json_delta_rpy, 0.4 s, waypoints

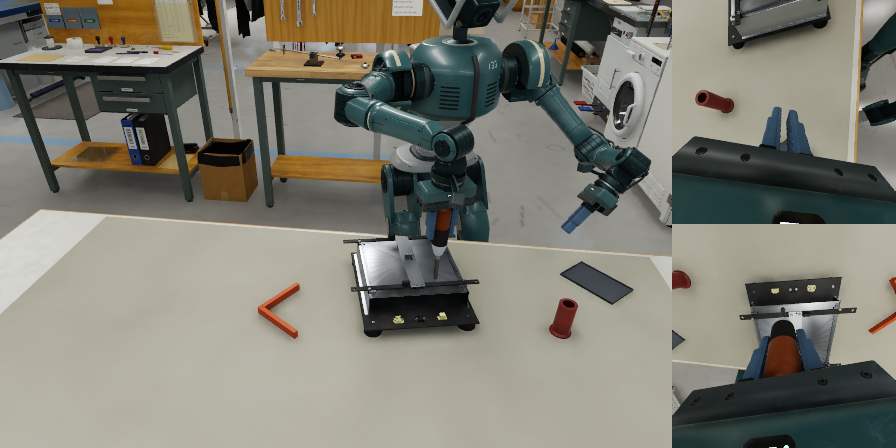R 571 -277 254, -7 0 -100, 0 -100 0, 34. L 500 116 155, 0 -64 -77, -85 41 -33, 10. Base. Camera 1366 -694 822, -82 19 -53, 24 97 -2

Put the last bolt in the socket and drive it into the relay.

{"right": {"position": {"x": 5.7, "y": -82.4, "z": -42.3}, "rotation": {"roll": -0.3, "pitch": -0.3, "yaw": -0.1}, "grip": 0.00}, "left": {"position": {"x": -26.1, "y": 74.5, "z": 25.7}, "rotation": {"roll": 23.9, "pitch": -4.2, "yaw": -16.3}}, "base": {"forward": 0.0, "left": -0.2, "turn_left": 0.0}}
